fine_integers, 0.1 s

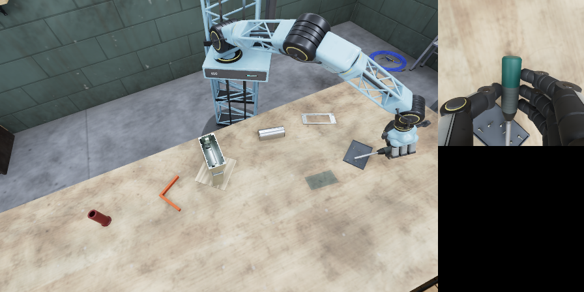R 422 833 81, -9 31 -95, 96 29 0, 25, tips 0 -26 176, 30 22 178, 0 22 178, -30 23 178. Base. Camera 1110 251 970, -53 -20 -82, -21 97 -10
42196,83293,8060,-17106,-23053,-2844,2514,0,-2613,17565,3034,2237,17814,0,2230,17839,-3034,2263,17804,0,0,0

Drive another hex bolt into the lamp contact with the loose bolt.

41753,82867,8279,-16680,-23214,-2815,1039,0,-193,16651,3034,884,17391,0,772,17331,-3034,932,17364,0,-1,-1
